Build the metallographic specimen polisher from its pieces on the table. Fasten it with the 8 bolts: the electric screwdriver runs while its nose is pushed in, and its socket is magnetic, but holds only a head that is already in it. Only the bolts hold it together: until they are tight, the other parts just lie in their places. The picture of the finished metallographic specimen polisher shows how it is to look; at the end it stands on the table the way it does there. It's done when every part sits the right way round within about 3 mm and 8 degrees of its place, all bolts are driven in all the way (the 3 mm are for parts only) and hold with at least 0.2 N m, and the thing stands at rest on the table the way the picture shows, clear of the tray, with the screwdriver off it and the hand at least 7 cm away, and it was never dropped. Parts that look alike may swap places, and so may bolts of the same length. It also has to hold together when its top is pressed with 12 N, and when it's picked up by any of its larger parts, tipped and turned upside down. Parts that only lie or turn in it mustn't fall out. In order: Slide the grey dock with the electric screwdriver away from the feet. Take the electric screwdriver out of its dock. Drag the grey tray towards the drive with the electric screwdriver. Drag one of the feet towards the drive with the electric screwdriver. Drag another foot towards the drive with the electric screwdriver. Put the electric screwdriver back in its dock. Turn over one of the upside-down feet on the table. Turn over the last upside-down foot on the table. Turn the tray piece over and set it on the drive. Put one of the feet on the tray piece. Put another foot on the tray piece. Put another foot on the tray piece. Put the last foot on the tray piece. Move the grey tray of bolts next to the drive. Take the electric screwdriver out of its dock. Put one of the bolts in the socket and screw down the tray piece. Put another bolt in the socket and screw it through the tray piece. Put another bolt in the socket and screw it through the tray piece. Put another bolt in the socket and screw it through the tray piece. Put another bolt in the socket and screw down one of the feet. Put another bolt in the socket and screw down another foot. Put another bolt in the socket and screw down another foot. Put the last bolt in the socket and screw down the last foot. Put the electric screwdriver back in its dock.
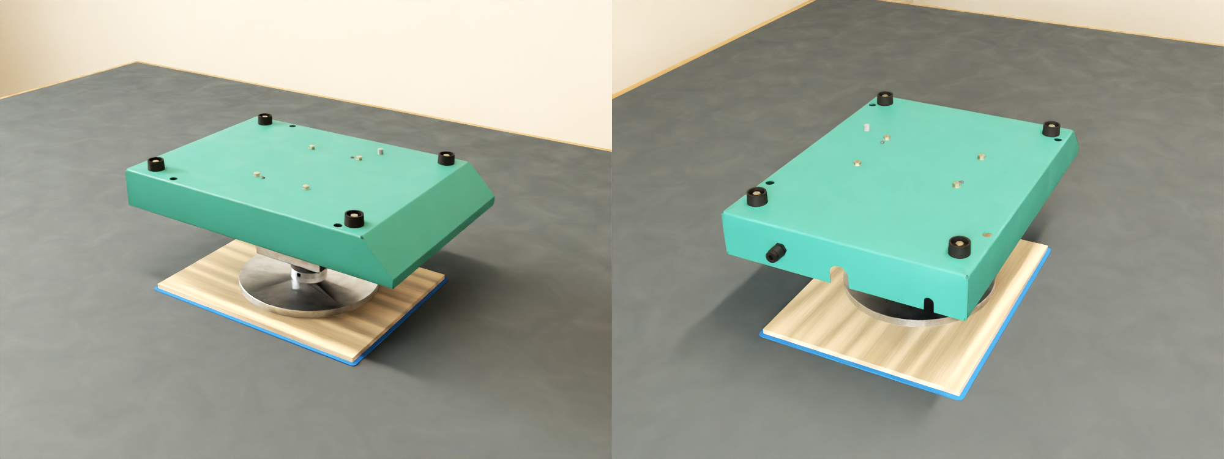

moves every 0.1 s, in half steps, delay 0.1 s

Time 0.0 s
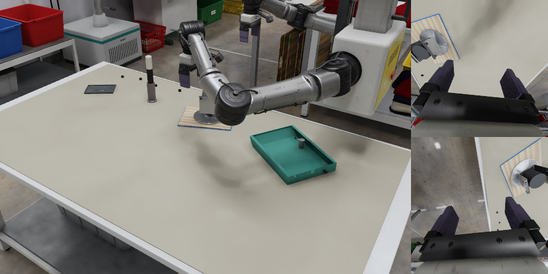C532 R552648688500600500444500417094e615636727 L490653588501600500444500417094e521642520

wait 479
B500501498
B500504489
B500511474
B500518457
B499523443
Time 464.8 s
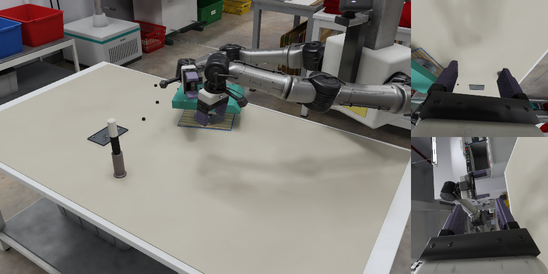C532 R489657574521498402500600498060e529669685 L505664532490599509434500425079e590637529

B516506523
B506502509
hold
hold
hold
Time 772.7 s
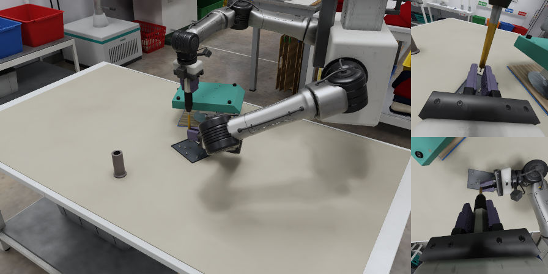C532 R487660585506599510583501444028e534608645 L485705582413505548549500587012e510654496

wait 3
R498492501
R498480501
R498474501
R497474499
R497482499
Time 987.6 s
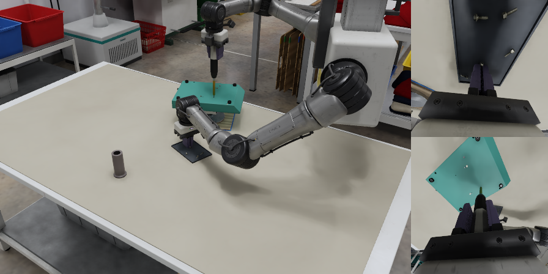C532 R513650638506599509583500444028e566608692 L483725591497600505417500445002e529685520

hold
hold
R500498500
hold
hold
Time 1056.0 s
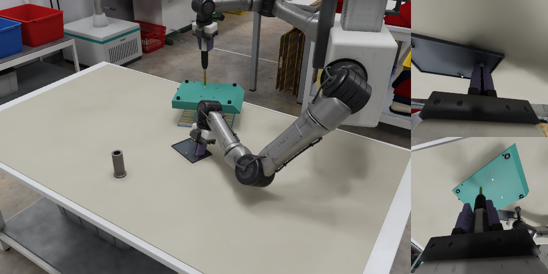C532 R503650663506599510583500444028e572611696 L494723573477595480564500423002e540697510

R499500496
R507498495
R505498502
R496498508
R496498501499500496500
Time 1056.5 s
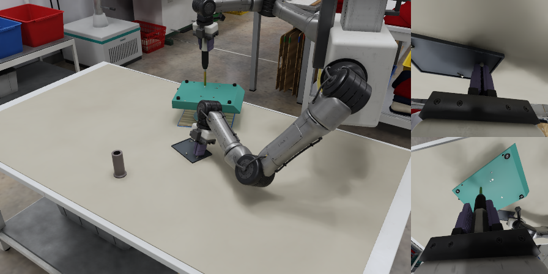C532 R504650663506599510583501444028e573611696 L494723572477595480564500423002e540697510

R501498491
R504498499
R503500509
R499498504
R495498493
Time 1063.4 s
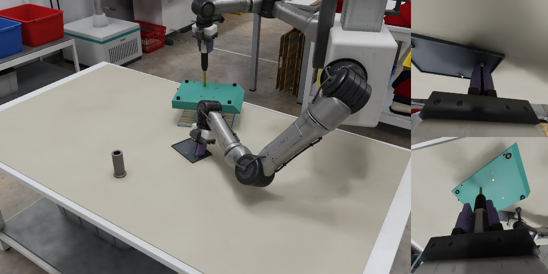C532 R503652663506599509583500444028e572612696 L494723573477595480564500423002e540697510

hold
hold
hold
hold
hold
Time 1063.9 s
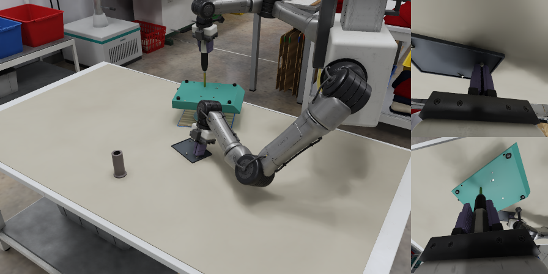C532 R503652663506599509583500444028e572612696 L494723573477595480564500423002e540697510

hold
hold
hold
hold
hold
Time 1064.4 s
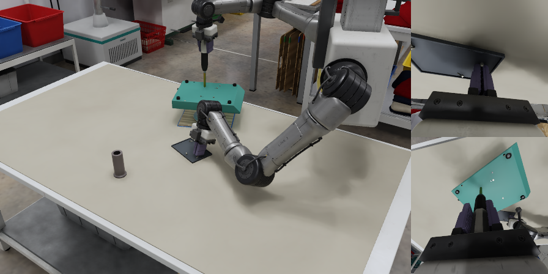C532 R503652663506599509583500444028e572612696 L494723573477595480564500423002e540697510

hold
hold
hold
hold
hold
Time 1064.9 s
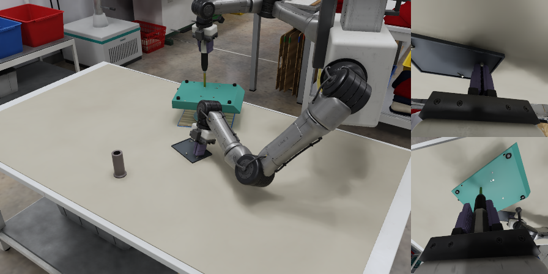C532 R503652663506599509583500444028e572612696 L494723573477595480564500423002e540697510

hold
hold
hold
hold
hold
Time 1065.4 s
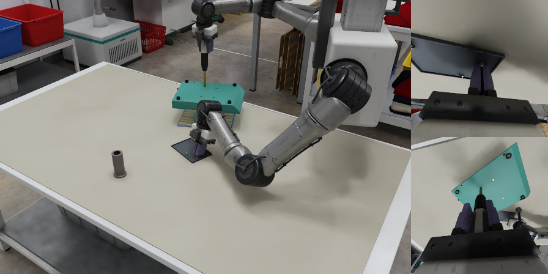C532 R503652663506599509583500444028e572612696 L494723573477595480564500423002e540697510

hold
hold
hold
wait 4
L502498499
R502508499 L499490503
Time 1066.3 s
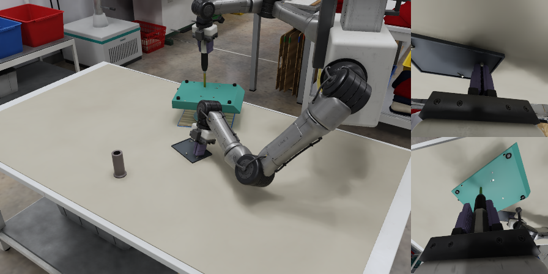C532 R503652663506599509583500444028e572612696 L494723573477595480564500423002e540697510

L497486510
R502508499 L491490518
L491502522
L497508516
R500508500 L502510506
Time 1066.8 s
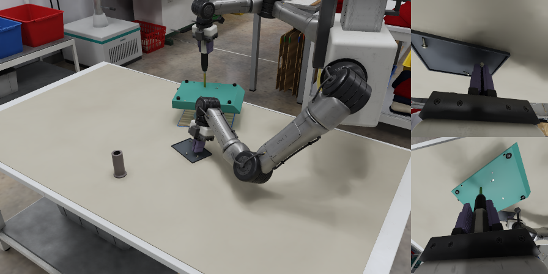C532 R503652663506599509583500444028e572613696 L492722576477595480564500423002e539696514

R502508499
R502508499 L501504497500500500510
hold
R501508502
hold
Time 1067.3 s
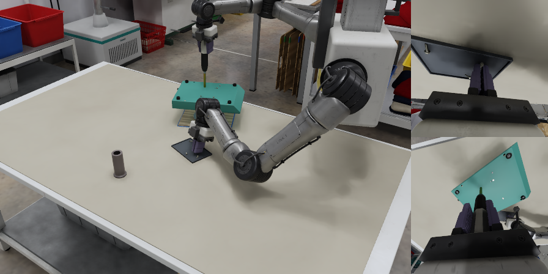C532 R503653663506599509583500444028e572613696 L492723577477595480564500423007e539696514

hold
hold
hold
hold
L502500499502500499500
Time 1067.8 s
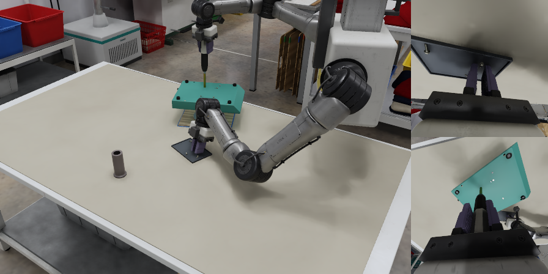C532 R503653663506599509583500444028e572613696 L492723577477595480564500423012e539696514

R500508500 L502502499506500494500
L499504498511500488500
R502508499 L499506498514500480500
L499506498517500477500
R503506501 L499506498517500481500
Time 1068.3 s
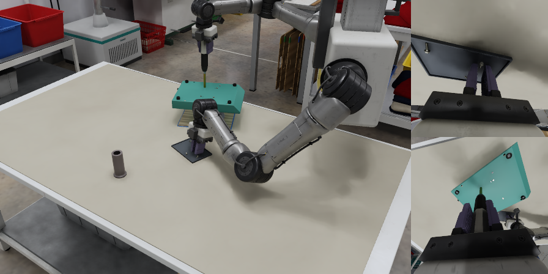C532 R503653663507599509583500444028e572613696 L492724576485598487564500423012e540697514

L501506497512500487500
hold
R503508501 L502502499501500497500
L500500500500500500493
hold
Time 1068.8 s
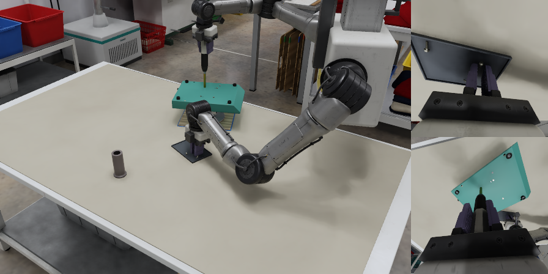C532 R503653663506599509583500444028e572613697 L492725576495600496564500423012e541697513

R502510499501500497500 L502500499
hold
hold
hold
hold
hold
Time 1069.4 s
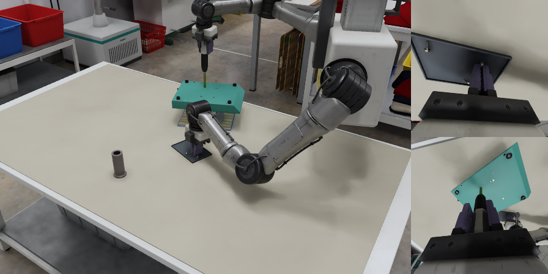C532 R503653663506599509583500444028e572613696 L492725576495600496564500423002e541697513

hold
R502508499
hold
hold
R502510499
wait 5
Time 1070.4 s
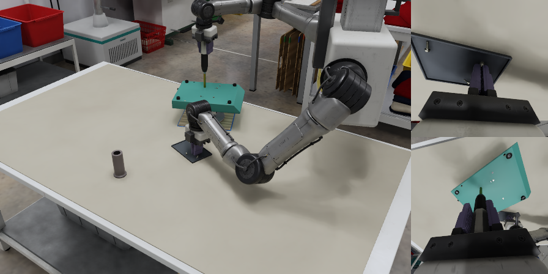C532 R503653663507599509583500444028e572613696 L492725576495600496564500423002e541697513

hold
hold
hold
hold
hold
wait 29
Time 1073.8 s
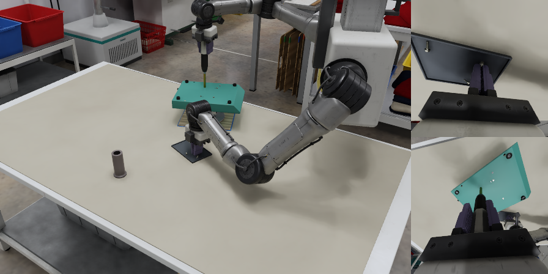C532 R503653663507599509583500444028e572613696 L492725576495600496564500423002e541697513

hold
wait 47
L502492499
L502478499
L501462502499506498500
L497450503499514498500
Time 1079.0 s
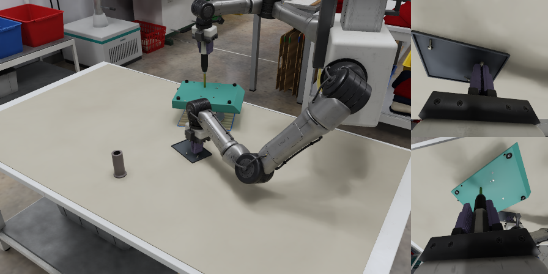C532 R503653663507599509583500444028e572613696 L492722576495600496564500423002e540697513

L495454504499526498500
L495472504499538496500e467472490
L494480506499554496500e448456473
Re503496501 L492478507498570494500e430432463
L493474511496584495500e423412461
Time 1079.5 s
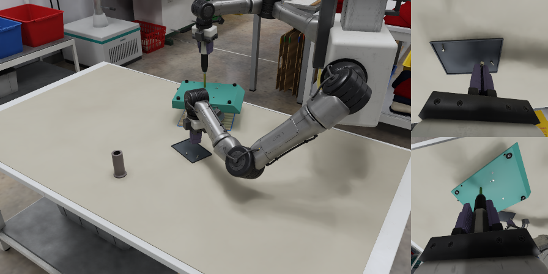C532 R503653663506599509583500444028e572613696 L491712578496600497533498406002e532690511

L494472513497592497500e436418476
L499472515499594496500
L504472518499596496500
L504470518497596499500
L501468515497598503500
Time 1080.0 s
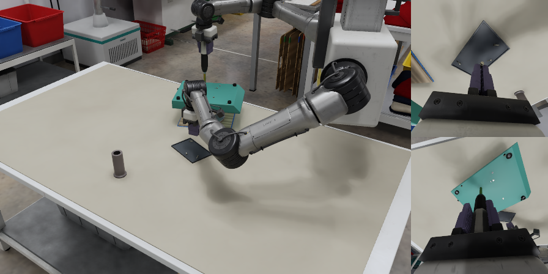C532 R503653663507599509583500444028e572612696 L490705582497600497451496413002e518673507

L501468510496598506500
L507466508494596508500e477454493
L511464509493596509500
L510464505490594514500
L511464500489594517500
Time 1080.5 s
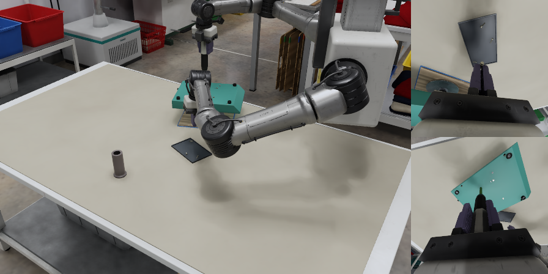C532 R503653663507599509583500444028e572612696 L491696585488599499402488483002e512661506

L510464499488594519500
L508464497485592524500
L505462496483590529500
L504460494478586535500
L502460493478584541500
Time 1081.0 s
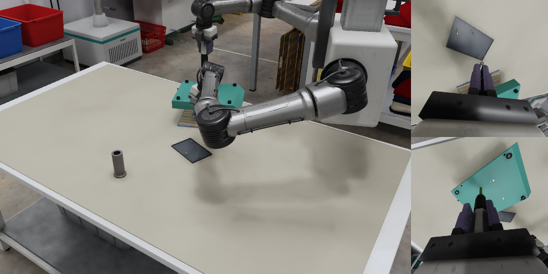C532 R503653663507599509583500444028e572612696 L493686585466594504428471563002e508650501

R502504499 L497458492477580548500
R502498499 L494458489474576553500
R502490499 L489458491475568562500e496456470
R502482499 L485458493477562569500
R501464496 L484464497483554574500
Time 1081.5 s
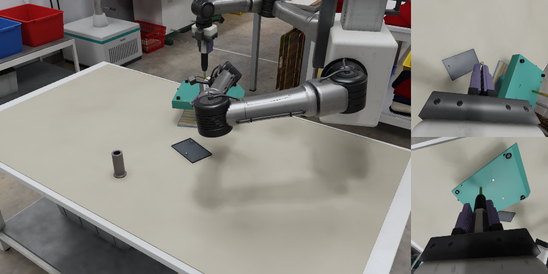C532 R503652663506599510583500444028e572611696 L491675582432571520501473596002e506636494

R496444489 L480478498488546574500
R492450465 L481512500493534564500
R489472432501500502500 L487562500499520545500
R485494403503500501500 L494598500502512529500
R482500392e445488451 L498610501503510522500
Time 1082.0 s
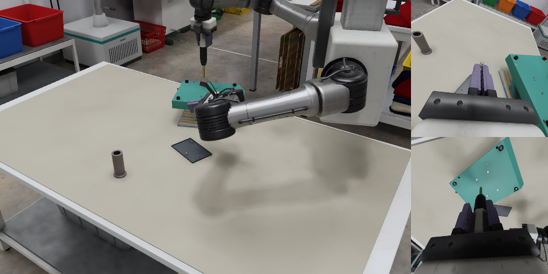C532 R502643653507599510583500444028e568607693 L487680582414530541541494591002e507637488

R476502390 L498602501503508520500e514570510
R472502389 L498592501502508518500
R473506391 L498570501503506514500
R476510394499500503500 L498552501501504510500
R480510393e449496431 L498528501
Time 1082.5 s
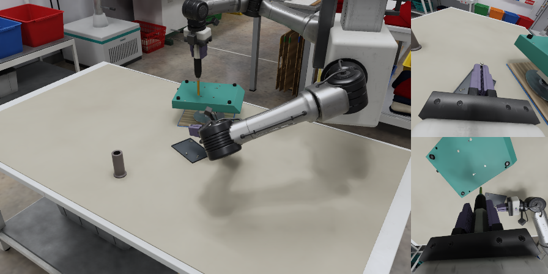C532 R495644624507599511583500444028e552605677 L486703582413516547548499588002e511655491

R482508388 L498512501
R480508388 L497502499500500500500
R478514387499500498500 L499500498
R478518400e460506416
R481522420
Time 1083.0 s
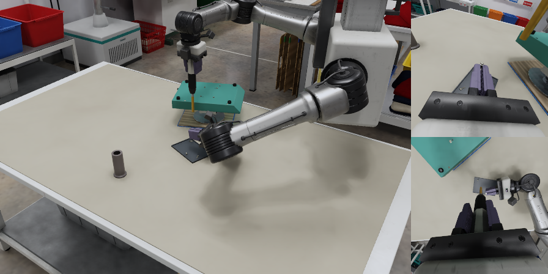C532 R490648594507599510583500444028e538606656 L486705582413514548548500588002e511657491

R486526448
R495530479498500501500
R499522498
hold
R498500501
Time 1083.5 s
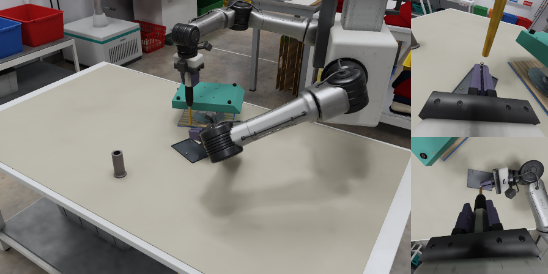C532 R488654585507599510583500444028e534609646 L486705582413514548548500588002e512657491

hold
hold
hold
hold
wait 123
R498504501
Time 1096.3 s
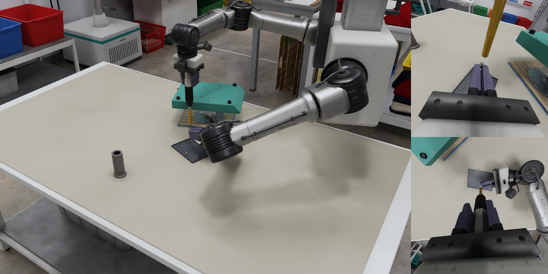C532 R488654585507599510583500444028e534610646 L486705582413514548548500588002e512657491

R498512501
R498516501
R498514501
R499510503
R499506503
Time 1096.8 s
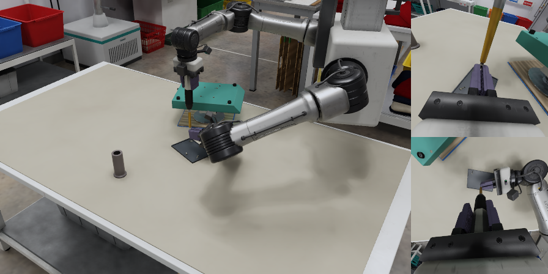C532 R488658585507599510583500444028e534611646 L486705582413514548548500588002e512657491

R498504501
R500506500
R500506500 L498498501501500504500
R501508502 L498496501502500506496
R501508502 L498498501505500507503
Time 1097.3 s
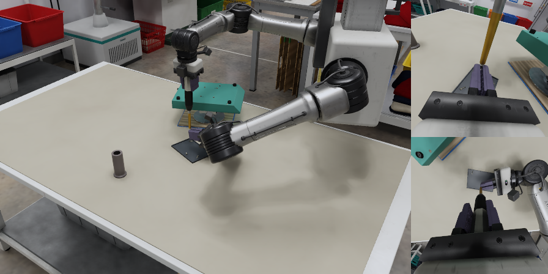C532 R488659585507599509583500444028e534612646 L486706582413513548548500588002e512657491

R500508500 L498496501505500509500
R500508500 L496496499505500509500
R500510500 L496494499505500507500
L498494501504500505500
R500506500503500501500
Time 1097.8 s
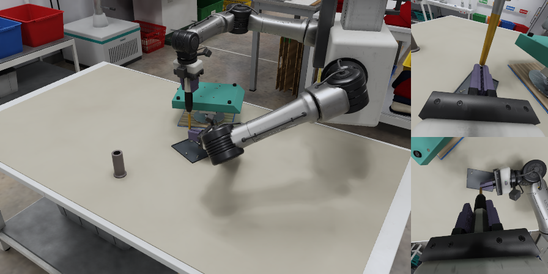C532 R488660585506599508583499444028e534613647 L485706582413507548548500588002e512659492

R500506500
R499506498
hold
R502508499
R503506503
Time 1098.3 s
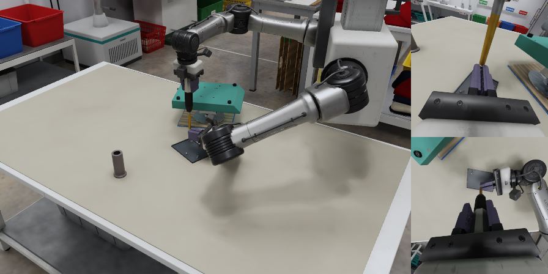C532 R488660585506599509583500444028e533613646 L485706582413506548548500588002e512659492

R501506504
R499504504 L498496501
R498502501
R499498498e501492496
R499498498 Le497496503
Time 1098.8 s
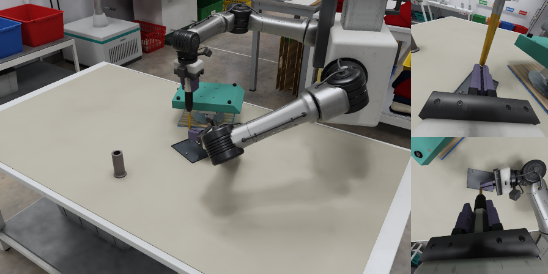C532 R488659585506599509583500444028e534613647 L485706582413506548548500588002e512659492

R500500500
L500498500501500502500
hold
hold
hold
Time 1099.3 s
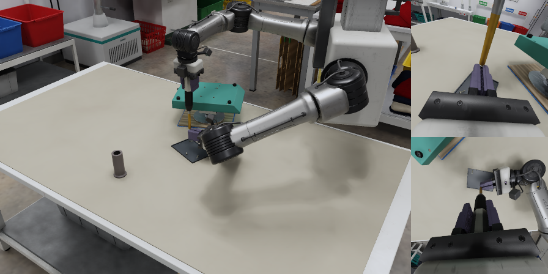C532 R488659585506599509583500444028e534612646 L485706582413505548548500588002e512659492

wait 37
R501498502
R501494502
R501488502 L500498500
R499482503
R497478499
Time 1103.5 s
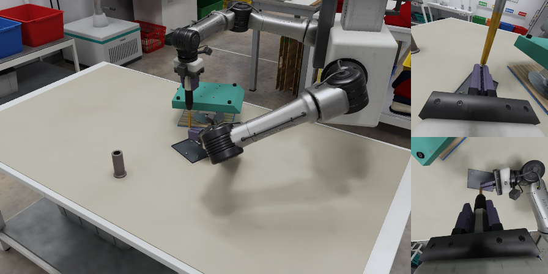C532 R488658585506599510583500444028e534611646 L485705582413505548548500588002e512659492

R497476497
R497482499
hold
R500496500
hold
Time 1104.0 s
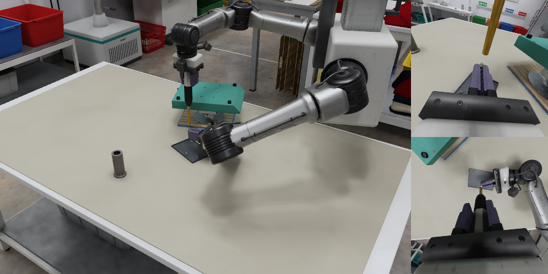C532 R487654585506599510583500444028e534609646 L485705582413505548548500588002e512659492

hold
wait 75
R500500500
R501510502
R501518502
R499520503
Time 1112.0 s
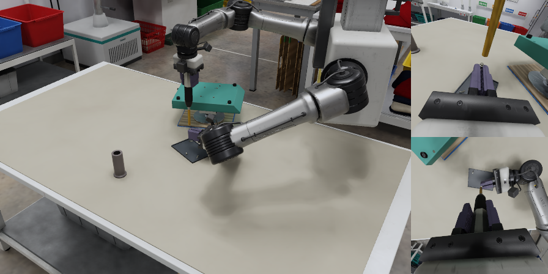C532 R488655585506599510583500444028e534610646 L485705582413505548548500588002e512659492

R497514499
R497510499
R499506498
R499506498
R498508501
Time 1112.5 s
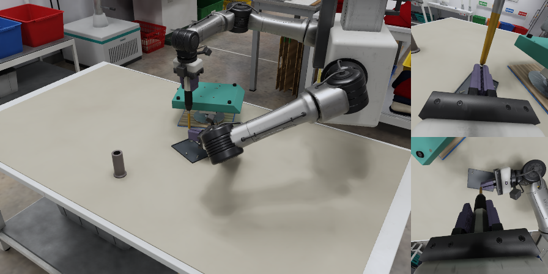C532 R487659585506599509583500444028e534612646 L485705582413505548548500588002e512659492

R498508501
R500508500
R500510500
R500510500
hold
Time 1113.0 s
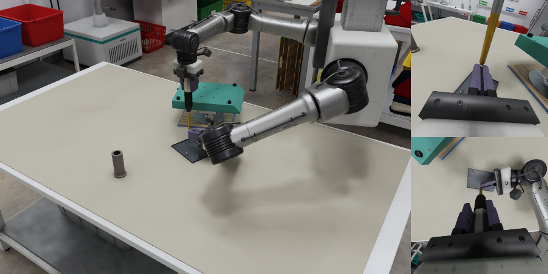C532 R487660585506599509583500444028e534612646 L485706582413506548548500588002e512659492

R500508500
R499508498
hold
R502506499
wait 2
R501508504
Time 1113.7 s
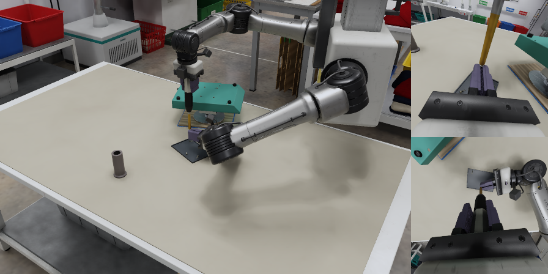C532 R488660585506599510583500444028e533613646 L485706582413506548548500588002e512659492

R501504502
R500502500
R497500499
R497500499
hold
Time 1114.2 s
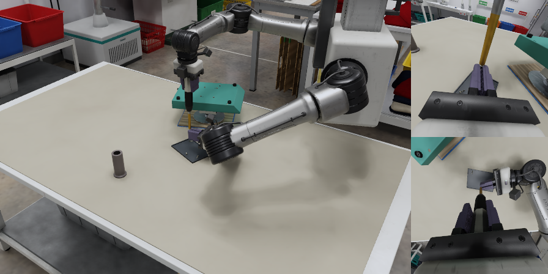C532 R488659585506599510583500444028e533612646 L485706582413506548548500588002e512659492

hold
R498504501
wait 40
R498502501
R498498501
R498492501
